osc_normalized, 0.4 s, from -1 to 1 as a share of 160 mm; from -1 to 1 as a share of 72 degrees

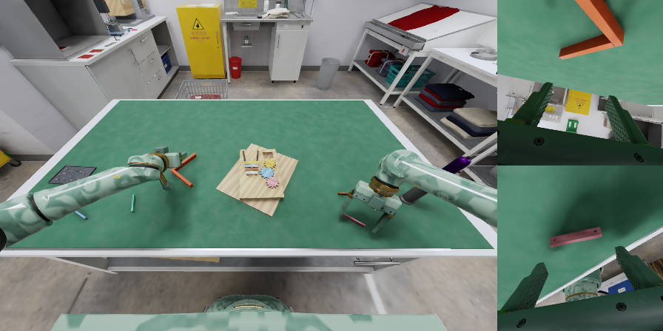R 374 -362 44, -38 26 -89, -57 -82 0, 93. L 613 296 105, 82 4 -57, -5 100 0, 73. Base. Head 0 50. Camera 155 0 579, 65 0 -76, 0 -100 0

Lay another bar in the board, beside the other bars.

[0.132, -0.094, -0.069, 0.064, 0.078, -0.015, -0.69, 0.000, 0.000, 0.000, 0.000, 0.000, 0.000, -0.32, 0.000, 0.000, 0.000, 0.000, 0.000]
